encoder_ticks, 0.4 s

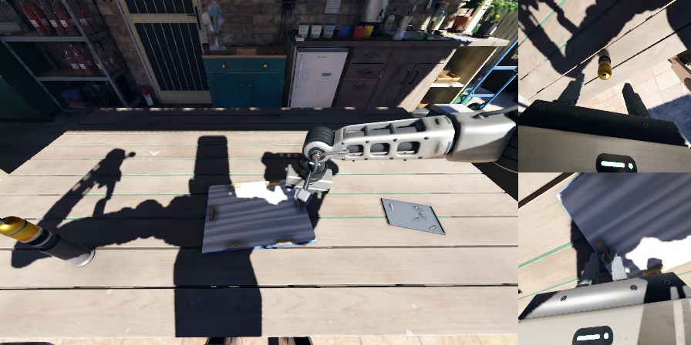R joints 89 33 -110 103 -96 70 -101, 418 -122 43, 0 0 -100, 15 99 0, 21. L joints 125 105 -100 120 -86 115 -27, 257 460 241, 0 0 -100, -69 -72 0, 68. Torso joints 369. Base. Head 1 47. Camera 119 1 482, 68 1 -73, 2 -100 0
3059,2428,798,3217,960,2847,903,21,3471,3245,912,3413,1074,3361,1740,68,369,0,0,2048,2059,2583

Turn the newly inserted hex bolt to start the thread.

3059,2428,798,3217,959,2847,899,21,3471,3245,912,3413,1074,3361,1740,68,369,0,0,2048,2059,2582
